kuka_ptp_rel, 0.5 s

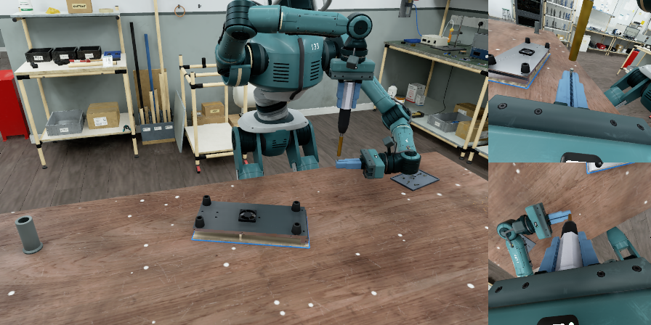R joints 123 9 -104 84 -58 86 90, 433 15 330, 0 0 -100, -35 -94 0, 29. L joints 41 29 -52 74 -45 78 -93, 431 25 131, -34 -94 -7, -94 34 1, 2. Torso joints 368. Base. Camera 1293 -551 656, -85 26 -47, 29 96 1

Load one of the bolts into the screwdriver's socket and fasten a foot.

R: PTP_REL {A1 -0.05, A2 0.10, A3 -0.05, A4 0.27, A5 -0.06, A6 -0.16, A7 0.13}
R: GRIP(0.2)
L: PTP_REL {A1 0.15, A2 -0.19, A3 -0.02, A4 -0.27, A5 0.10, A6 0.18, A7 -0.02}
L: GRIP(4.3)
